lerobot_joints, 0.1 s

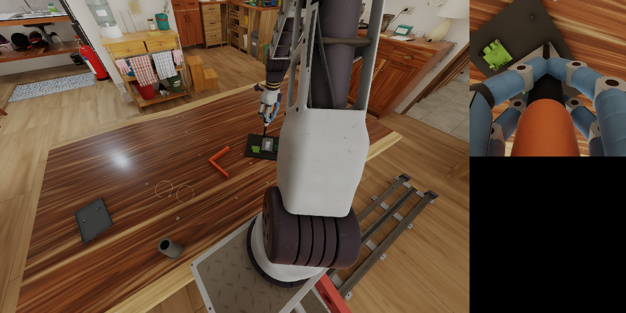R joints 38 33 105 -2 42 40, 712 -337 911, -1 -2 -100, 24 -97 2, 0, tips 19 -7 145, 18 6 146, -18 7 146, -18 -10 145. Torso joints 404. Base. Head -34 50. Camera 279 147 1370, 53 -36 -77, -56 -83 0
{"j1.pos": 37.7, "j2.pos": 33.1, "j3.pos": 105.1, "j4.pos": -1.7, "j5.pos": 41.5, "j6.pos": 39.9, "grip.pos": 0, "thumb_x.pos": 19.4, "thumb_y.pos": -6.6, "thumb_z.pos": 145.0, "index_x.pos": 18.4, "index_y.pos": 5.5, "index_z.pos": 145.8, "middle_x.pos": -18.4, "middle_y.pos": 6.6, "middle_z.pos": 145.7, "ring_x.pos": -18.4, "ring_y.pos": -10.0, "ring_z.pos": 145.2, "t1.pos": 403.6, "forward.pos": 0.0, "left.pos": 0.0, "turn_left.pos": 0.0, "pan.pos": -34.1, "tilt.pos": 50.0}

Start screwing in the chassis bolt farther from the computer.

{"j1.pos": 37.7, "j2.pos": 33.6, "j3.pos": 104.8, "j4.pos": -1.3, "j5.pos": 41.6, "j6.pos": 39.7, "grip.pos": 0, "thumb_x.pos": 18.7, "thumb_y.pos": 1.6, "thumb_z.pos": 140.5, "index_x.pos": 18.4, "index_y.pos": -10.1, "index_z.pos": 136.8, "middle_x.pos": -18.4, "middle_y.pos": -10.4, "middle_z.pos": 137.7, "ring_x.pos": -18.4, "ring_y.pos": 4.5, "ring_z.pos": 138.6, "t1.pos": 408.0, "forward.pos": -0.1, "left.pos": 0.2, "turn_left.pos": 0.0, "pan.pos": -34.0, "tilt.pos": 50.0}
